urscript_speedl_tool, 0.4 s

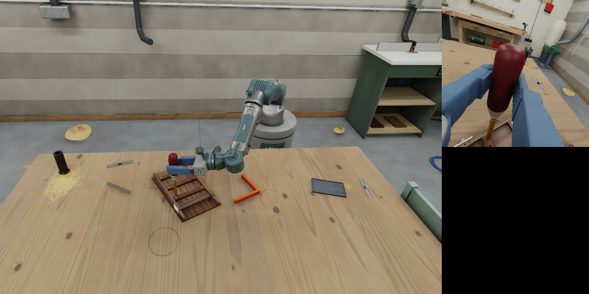R -170 698 899, -98 16 13, 13 0 99, 32. Base. Camera 1654, 2 56 82, 100 -3 0

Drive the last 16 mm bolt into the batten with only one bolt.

speedl(in_tool([-0.007, 0.002, 0.000, 0.00, 0.00, 0.00]), a=5)
rq_move(191)
set_base([0.000, 0.000, 0.000])
